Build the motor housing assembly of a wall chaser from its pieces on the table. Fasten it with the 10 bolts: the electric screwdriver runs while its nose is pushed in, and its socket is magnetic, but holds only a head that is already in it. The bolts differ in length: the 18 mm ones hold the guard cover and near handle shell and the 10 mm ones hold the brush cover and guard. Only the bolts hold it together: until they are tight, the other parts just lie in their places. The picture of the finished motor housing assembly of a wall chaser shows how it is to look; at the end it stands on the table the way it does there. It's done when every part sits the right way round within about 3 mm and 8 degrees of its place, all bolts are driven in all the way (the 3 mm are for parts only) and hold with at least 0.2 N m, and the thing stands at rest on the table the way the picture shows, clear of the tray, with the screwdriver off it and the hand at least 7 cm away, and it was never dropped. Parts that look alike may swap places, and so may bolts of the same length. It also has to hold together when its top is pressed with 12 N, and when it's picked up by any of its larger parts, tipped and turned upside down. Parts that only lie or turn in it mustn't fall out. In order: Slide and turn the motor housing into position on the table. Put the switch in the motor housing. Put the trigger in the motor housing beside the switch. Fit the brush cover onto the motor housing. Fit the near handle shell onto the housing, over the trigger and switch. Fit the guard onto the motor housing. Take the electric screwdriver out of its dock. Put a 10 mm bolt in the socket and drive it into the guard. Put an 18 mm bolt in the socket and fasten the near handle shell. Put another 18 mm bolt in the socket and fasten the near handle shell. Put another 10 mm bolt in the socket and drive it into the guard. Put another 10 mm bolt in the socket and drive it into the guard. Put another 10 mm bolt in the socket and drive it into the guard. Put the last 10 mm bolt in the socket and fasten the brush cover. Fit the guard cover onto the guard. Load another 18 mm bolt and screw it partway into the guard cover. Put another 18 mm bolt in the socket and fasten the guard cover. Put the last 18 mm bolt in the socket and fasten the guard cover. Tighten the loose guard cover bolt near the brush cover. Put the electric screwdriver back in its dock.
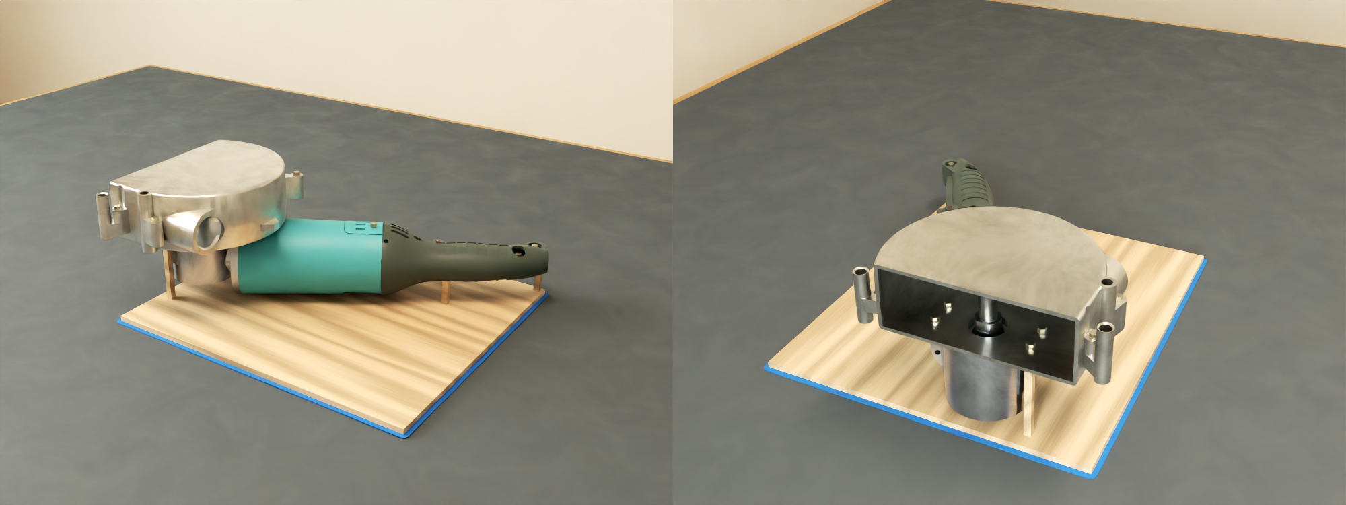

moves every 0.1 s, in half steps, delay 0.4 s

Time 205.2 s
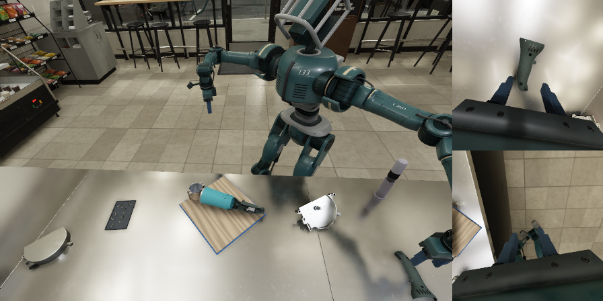C541 R470654505501600500489500599040e480607578 L651696319493600502400493506057e662611388

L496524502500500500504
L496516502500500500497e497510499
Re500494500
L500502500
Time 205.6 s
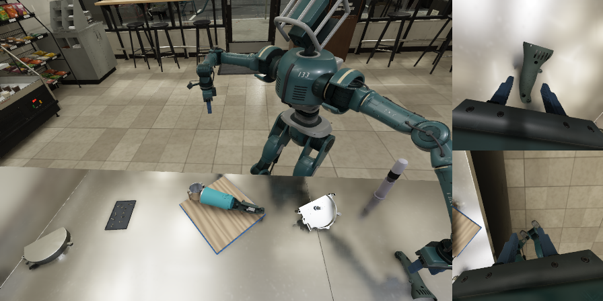C541 R470654505502600500489500599040e480608578 L652706318494600501400494506057e653613382

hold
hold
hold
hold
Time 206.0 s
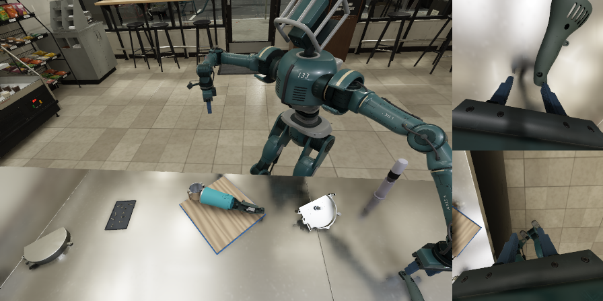C541 R470653505501600500489500599040e480608578 L651708318494600501400494506057e650614381

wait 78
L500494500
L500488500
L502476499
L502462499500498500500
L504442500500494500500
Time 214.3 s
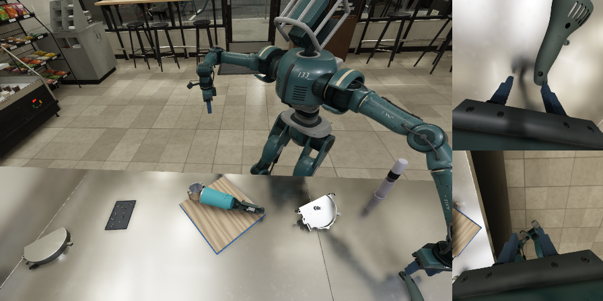C541 R470654505502600500489500599040e480607578 L651708318494600501400494506057e650614381

L513426500500492500500
L526420495500490500500e545502530
L537418490500486500500
L542426490499486498500
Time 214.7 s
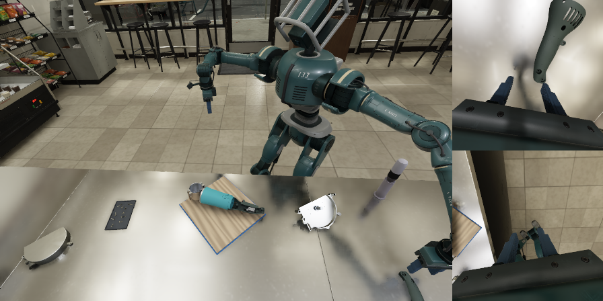C541 R470654505502600500489500599040e480607578 L651703318494600501400494506057e654612383

L544438491500488500500
L536458492502492499500
L522474496502496499500
L510488498
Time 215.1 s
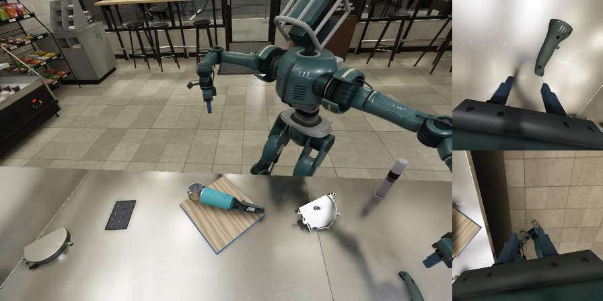C541 R470653505502600500489500599040e480607578 L656687317494600500400494498057e663613389

hold
hold
hold
hold
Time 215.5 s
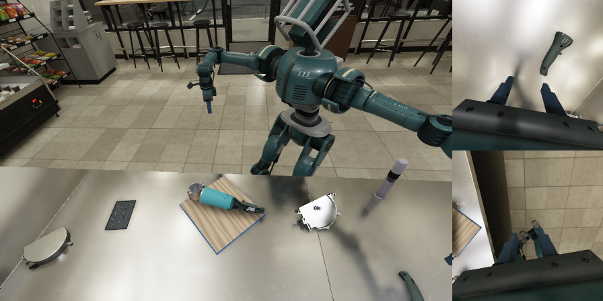C541 R470654505502600500489500599040e480607578 L663677315494600500401494492057e664613390

B499501498
B492506487
B480515470
L503500501 B469524453
B463530443
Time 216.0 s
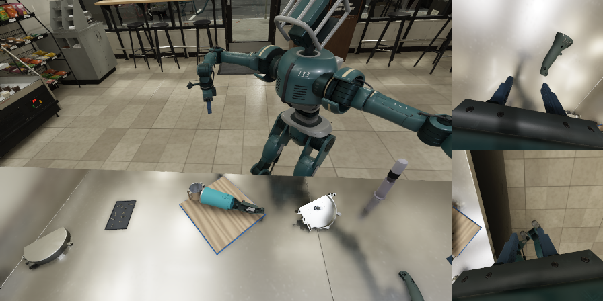C541 R470654505502600500489500599040e480607578 L664677315494600500400494492057e664613390

B462531441
B465528445
B473522457
B484513474
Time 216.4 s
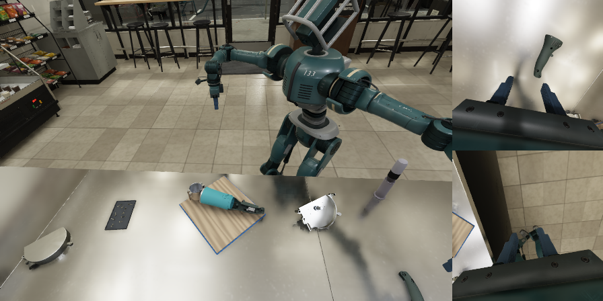C541 R483654516502600500499500600040e495607587 L656677309494600500400494502057e664613384

hold
hold
hold
hold
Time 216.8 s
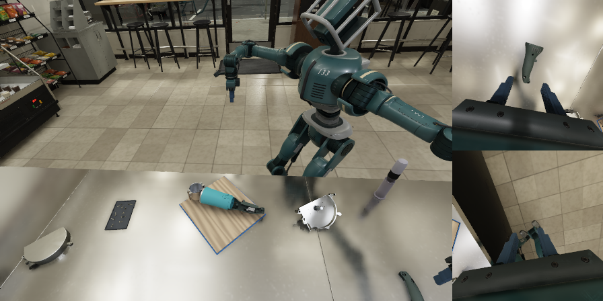C541 R503653531501600500514500599040e528607600 L645677300494600501402494516057e663613373

hold
hold
hold
hold
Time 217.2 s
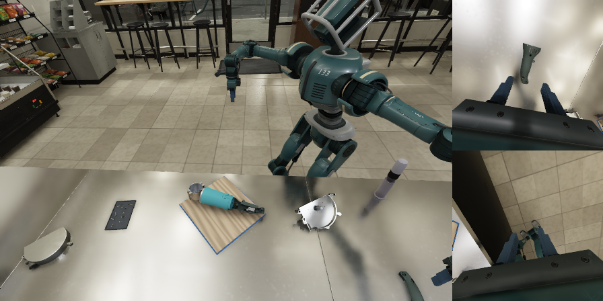C541 R503654531502600500514500599040e531607600 L643677300495600501402494517057e662613372

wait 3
R500504500 L500504500
R500518500e500518500 L500518500e500518500
R500534500e500536500 L500534500e500536500
R500548500e500550500 L500548500e500552500
R500554500e500556500 L500554500e500558500
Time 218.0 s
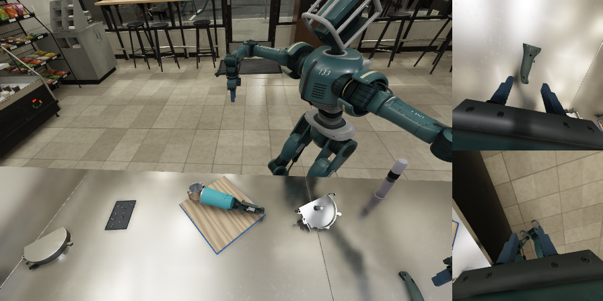C541 R503654531501600500514500599040e531607600 L644677300494600501402494517057e662613372

R500558500e500560500 L500558500e500560500
R500556500e500558500 L500558500e500558500
R500552500e500552500 L500550500e500552500
R500538500 L502538499e502540499
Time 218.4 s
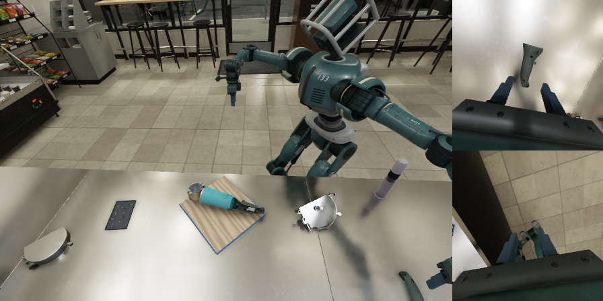C541 R503662531502600500514500599040e531613600 L644685300494600501402494517057e662619372

R500520500 L502522499
R500506500
hold
L500500500
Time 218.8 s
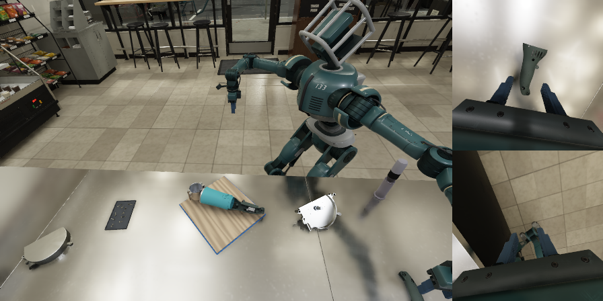C541 R503673531502600500514500599040e531625600 L644696300494600501402494517057e662631372

hold
hold
hold
hold
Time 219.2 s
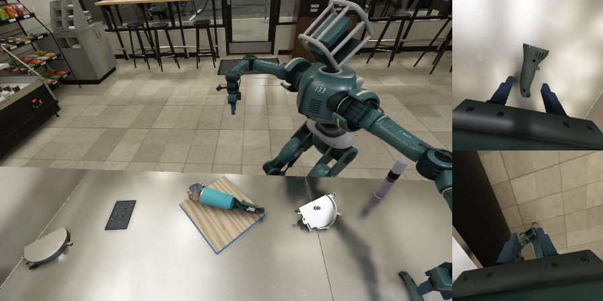C541 R503675531501600500514500599040e531628600 L644698300494600501402494517057e662633372

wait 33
L499504503
L499510503
L499518503
L498524501
L498528501
L498530501
L498528501e491490495
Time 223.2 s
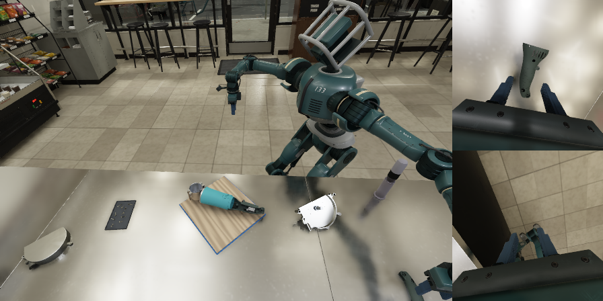C541 R503675531502600500514500599040e531628600 L644699300494600501402494517057e662633372

L501522502
L500516500
L497510499
hold
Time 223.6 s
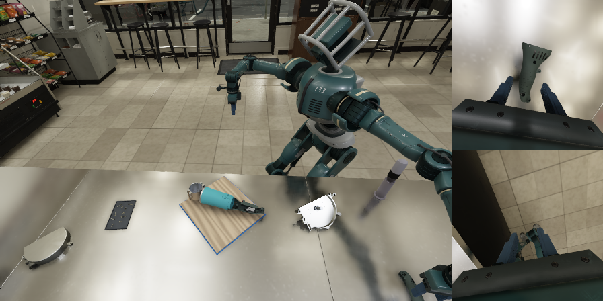C541 R503675531501600500514500599040e531628600 L643704300495600501402494517057e661633371

L500502500
hold
hold
hold
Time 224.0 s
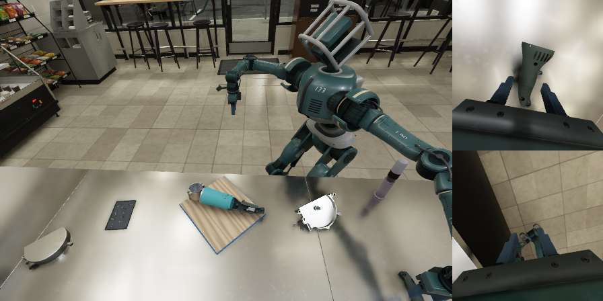C541 R503675531502600500514500599040e531628600 L643708300494600501402494517057e659632370

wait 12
L500502500
L500510500
L498518501
L497522499
L499522498
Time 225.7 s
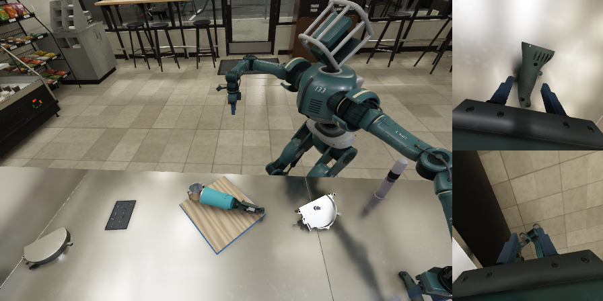C541 R503675531502600500514500599040e531628600 L643708300494600501402494517057e659632370

L499518498
L500510500
hold
hold
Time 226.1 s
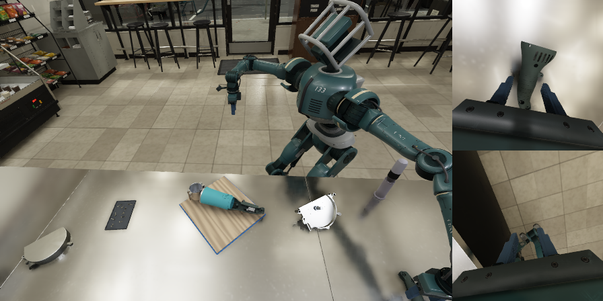C541 R503675531501600500514500599040e531628600 L643712301494600501402494517057e656631370

L500502500
L500502500500498500460
L500500500500498500460
L500498500500500500460
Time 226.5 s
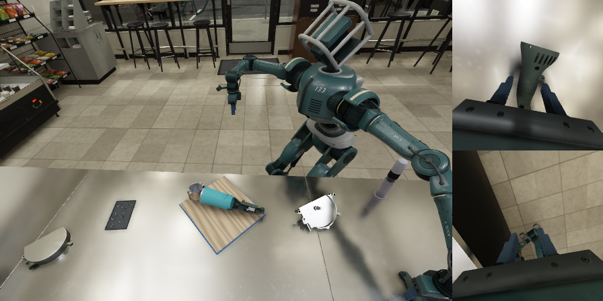C541 R503675531502600500514500599040e531628600 L643714300494600501402494517057e654631369

L500500500500500500460
L500500500500500500461
hold
hold
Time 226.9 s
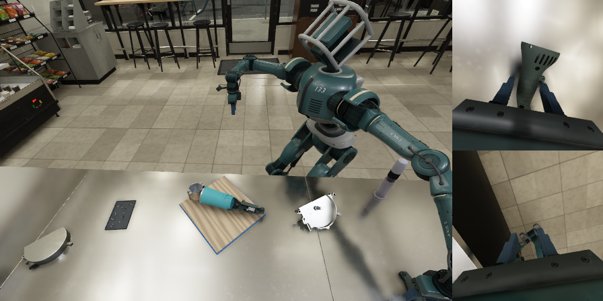C541 R503675531502600500514500599040e531628600 L643714300494600501401494516048e654631369

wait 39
L500494500
L500486500
L498474501
L495464503
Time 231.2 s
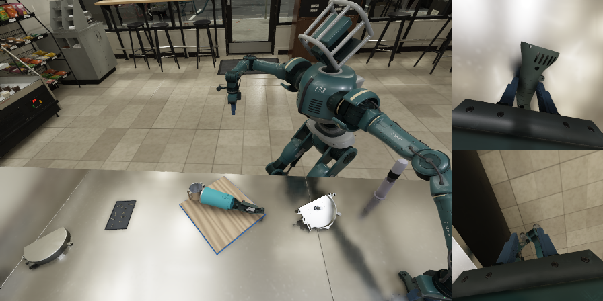C541 R503675531502600500514500599040e531628600 L643714300494600501401494516037e654631369

L487456510e534500513
Re500500500 L473452519500502500500
L453452528500508500500
L441456538499514498500
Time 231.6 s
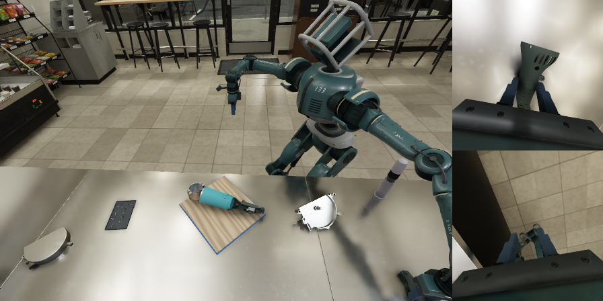C541 R503675531502600500514500599040e531628600 L642711300494600501401494516037e657631370

L428462549499524498500
L421470554500532500500
L414476557502538499500
L412478558502542499500
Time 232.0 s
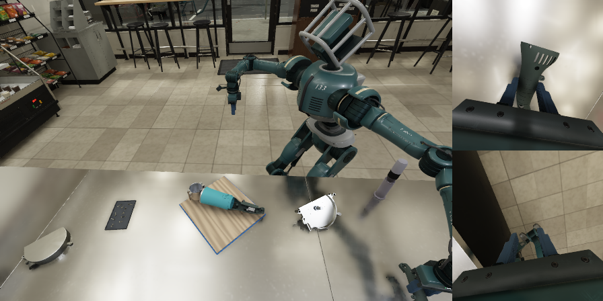C541 R503675531502600500514500599040e531628600 L637702304494600501402494518037e664631373

L411480561500544500500
L410480559500542500500e480496489
L410482559500542500500
L410484559502542499500
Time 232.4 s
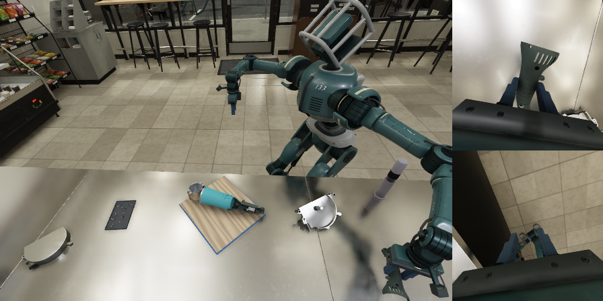C541 R503675531502600500514500599040e531628600 L621695315496600501408496539037e667632374

L406484559503542501500e454488481
Re500494500 L404486559502542499500
L406490559500542500500e442490483
Re501492502 L408492558501544502500
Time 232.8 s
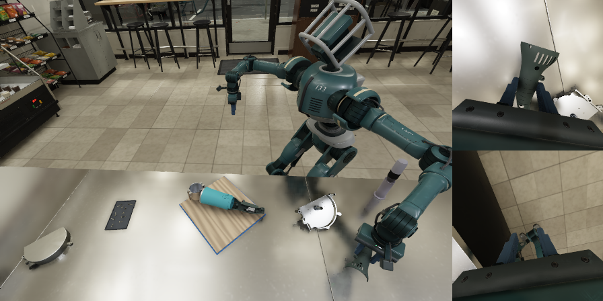C541 R503675531501600500514500599040e531629600 L602691327497600502425497566037e663630372

L410494559500542500500e432494487
Re500492500 L405490561500542500500
L405496561502542499500e420494493
L403494558503542501500
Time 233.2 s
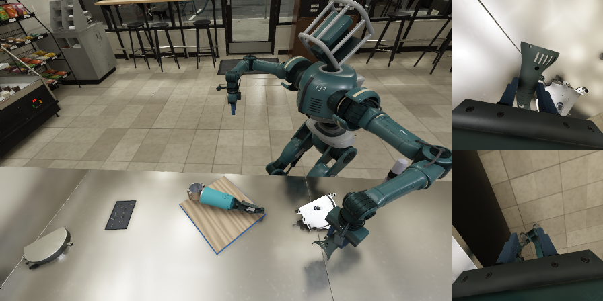C541 R503674531501600500514500599040e531629600 L582688339498600503448496586037e651626368

L406500559503542501500
L406494559501542502500
L406496559501542502500
L406500559501542502500
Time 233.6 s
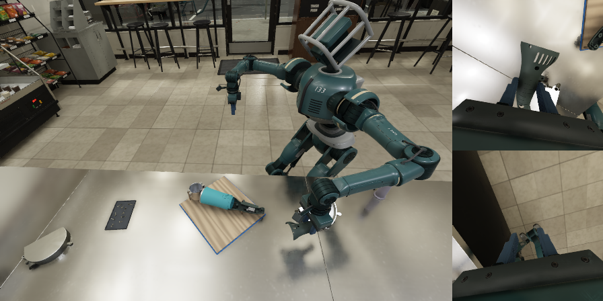C541 R503674531501600500514500599040e531628600 L562686352500600504477496597037e635623366

L408506558503536501500
L412510558502530499500
L419514553500520500500
L426518549499512503500
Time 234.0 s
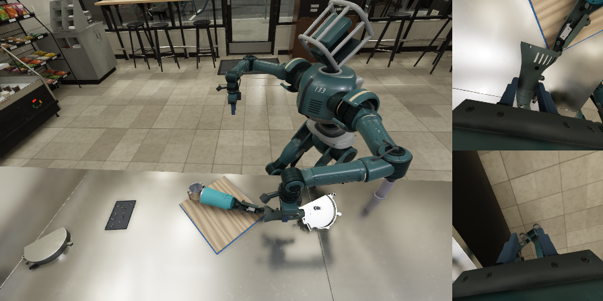C541 R503675531501600500514500599040e531629600 L542686364501600505508495600037e616623367

L438524542e439506535
L451530533501502502500
L467534519
L481536511500500500500
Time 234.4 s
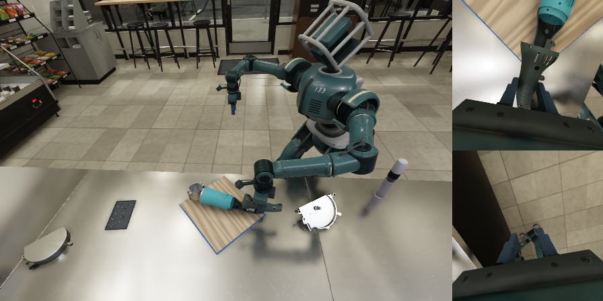C541 R503675531501600500514500599040e531629600 L524688376503600506530493595037e597624374

L490534507
L495528504
L499520503
L500512500
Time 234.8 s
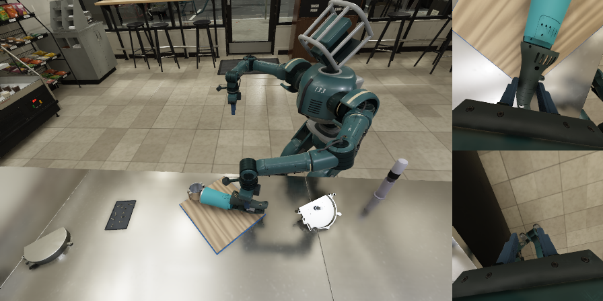C541 R503675531501600500514500599040e531629600 L513694383502600506533493594037e586626380

hold
hold
hold
hold
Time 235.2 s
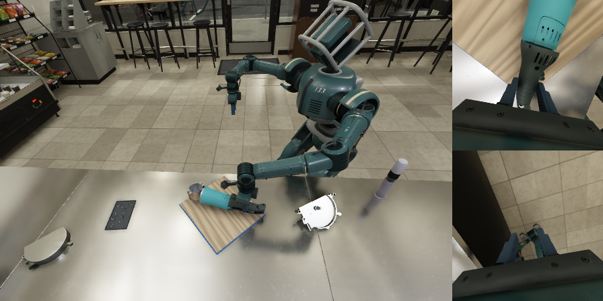C541 R503675531501600500514500599040e531629600 L512700384502600506533494594037e584629382

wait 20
L500502500
L498506501
L496510502
L496512502
L497510499
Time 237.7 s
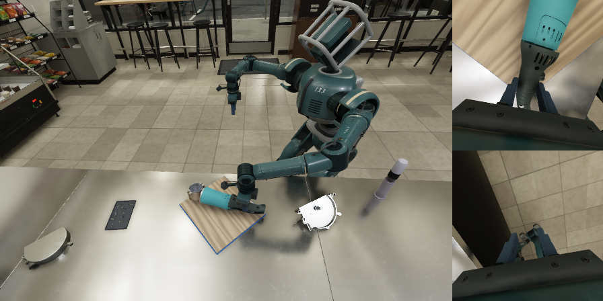C541 R503675531502600500514500599040e531629600 L512700384502600506532494594037e584629382

L499506498
hold
hold
L500502500
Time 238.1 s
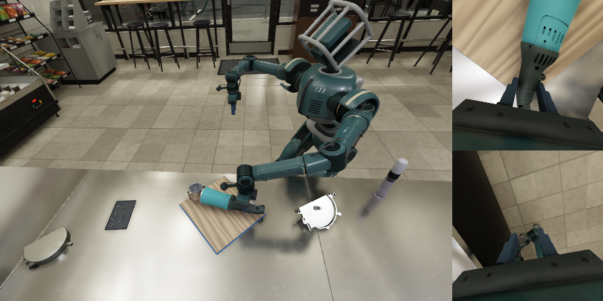C541 R503675531502600500514500599040e531629600 L511703384502600506532494594037e583631383

hold
hold
Le502510499
hold
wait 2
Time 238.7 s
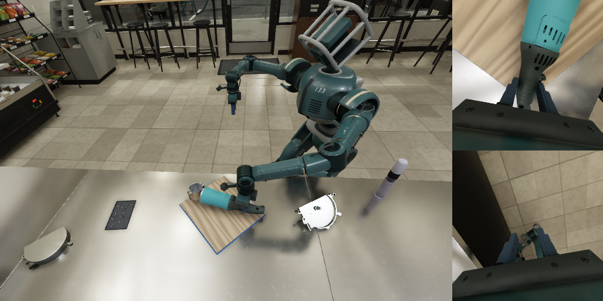C541 R503675531501600500514500599040e531629600 L511703384502600506533494594037e583631383

hold
hold
hold
hold
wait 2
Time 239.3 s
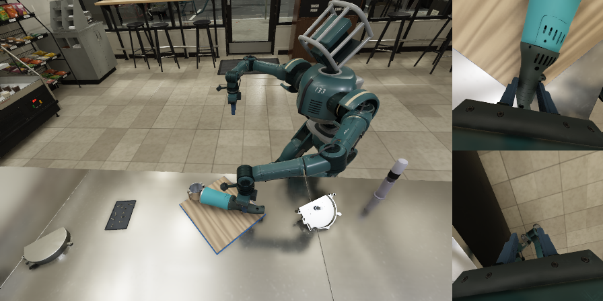C541 R503675531501600500514500599040e531629600 L511703384502600506533494594037e583632382

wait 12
L501502497
hold
L501504497
hold
hold
hold
hold
hold
hold
hold
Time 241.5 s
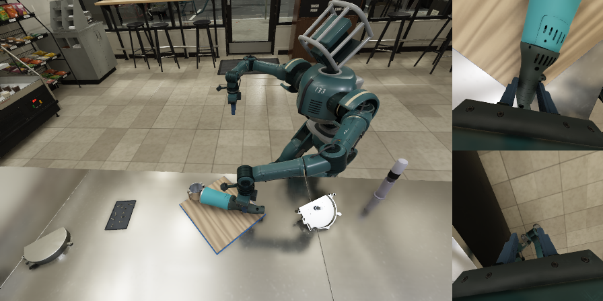C541 R503675531501600500514500599040e531629600 L511703384502600506533493594037e583632382

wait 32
L503502497
hold
L501504497
hold
L504504498
hold
hold
hold
hold
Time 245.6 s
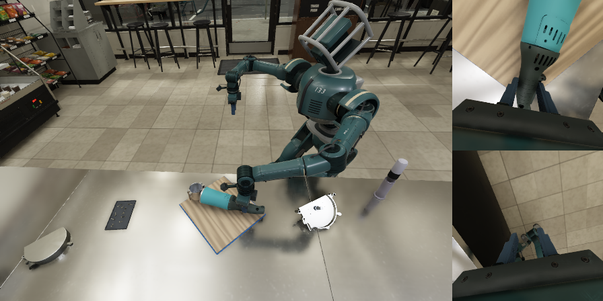C541 R503675531501600500514500599040e531629600 L511703384502600506533493594037e583632382

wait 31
L503504497
L505504496
hold
L505504497
hold
L504504498
hold
L503504497
L505504496
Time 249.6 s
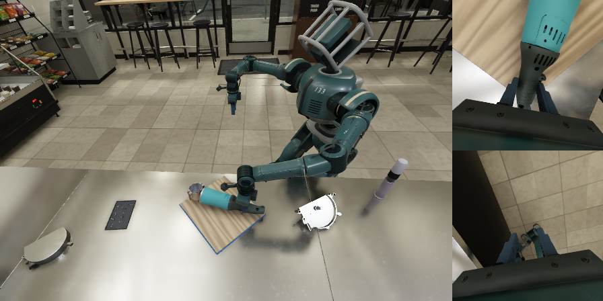C541 R503675531502600500514500599040e531629600 L511703384502600506533494594037e583632382

hold
hold
hold
L505502496
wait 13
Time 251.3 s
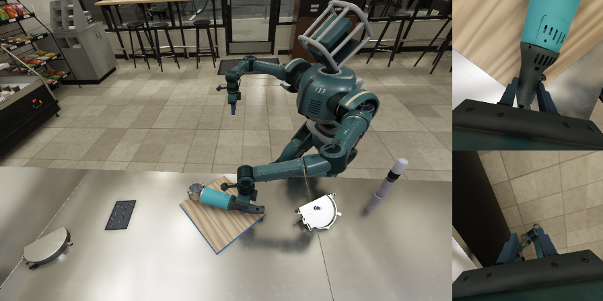C541 R503675531502600500514500599040e531629600 L511703384502600506533494594037e583632382

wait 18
L505504496
L506504495
hold
L504504494
hold
L505504496
hold
hold
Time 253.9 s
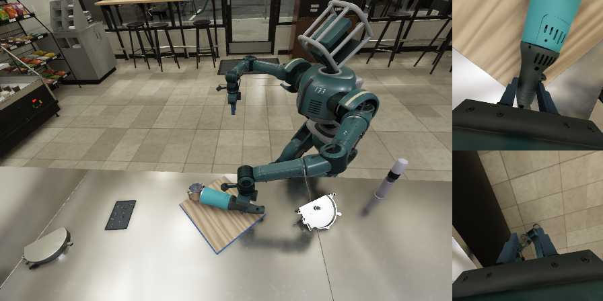C541 R503675531502600500514500599040e531629600 L511703384501600507532493594037e584632382

hold
hold
hold
hold
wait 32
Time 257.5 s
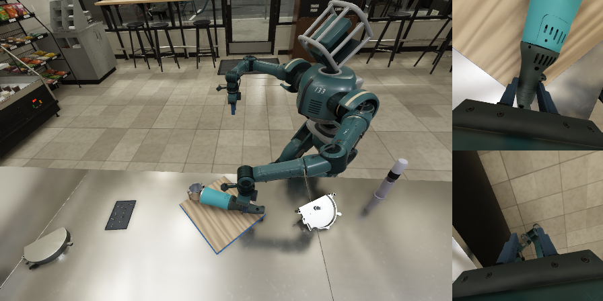C541 R503675531502600500514500599040e531629600 L511703384502600506532493594037e583632382

hold
hold
hold
hold
L506502495
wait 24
L505502496497502497500
L505502496496502495500
L503504497495502494500
L504506498
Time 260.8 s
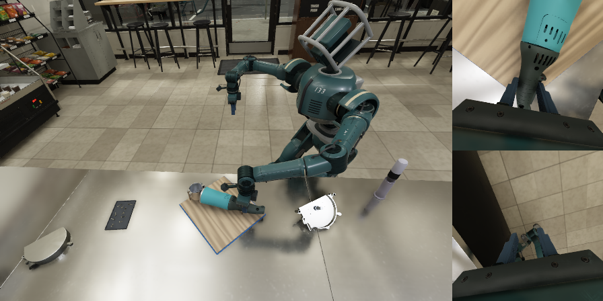C541 R503675531502600500514500599040e531629600 L511703384501600507532493594037e584632382

L504508498
L504508498498502496500
hold
hold
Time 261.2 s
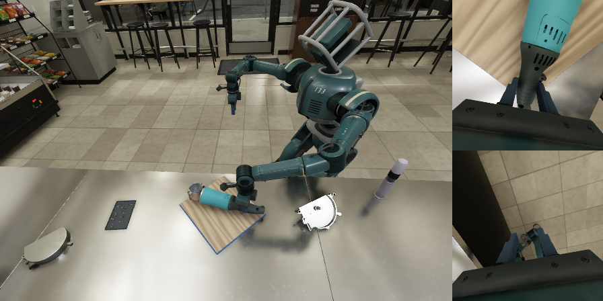C541 R503675531502600500514500599040e531629600 L511703384504600504533495594037e583632383

L500500500500500500500
L502500499
hold
hold
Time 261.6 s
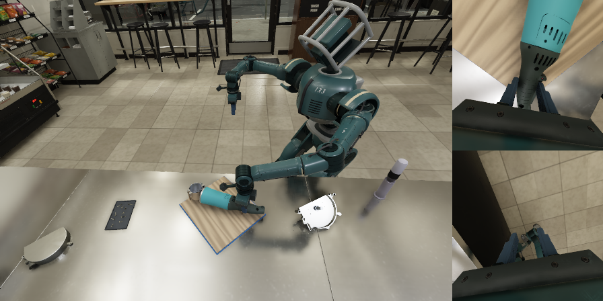C541 R503675531501600500514500599040e531629600 L511703384504600504533495594037e582632384

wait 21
L502502499499500498514
L504502498499500498509
hold
hold
hold
hold
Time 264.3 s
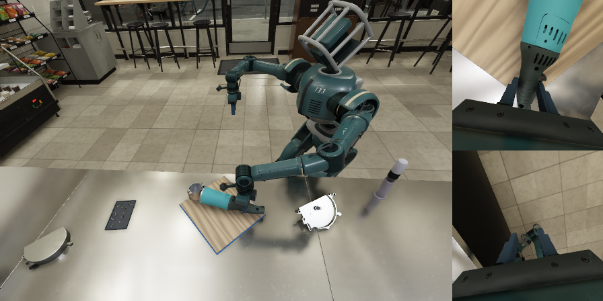C541 R503675531502600500514500599040e531629600 L511703384505600504533495594037e582632383

hold
hold
hold
hold
hold
